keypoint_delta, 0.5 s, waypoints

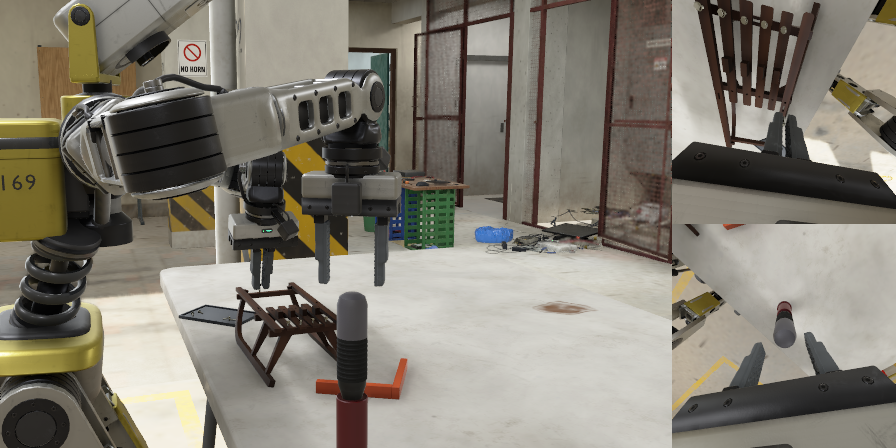R 19 198 841, 0 100 0, 98 0 -19, 56. L -132 300 1222, -9 97 24, -94 0 -34, 6. Base. Camera 447, 0 16 99, 100 0 0

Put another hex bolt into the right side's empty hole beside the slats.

R500500500 L501525495503499507495499504
